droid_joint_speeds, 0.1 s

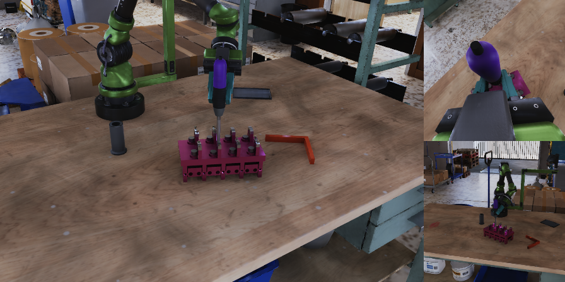R joints -27 20 -3 98 -71 61 80, 504 71 225, 56 -47 -68, -64 -77 -1, 31. Camera 1270 -463 631, -72 49 -49, 55 84 2

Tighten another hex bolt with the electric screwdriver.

[0.00, 0.00, 0.00, 0.00, 0.00, 0.00, 0.00, 1.00]
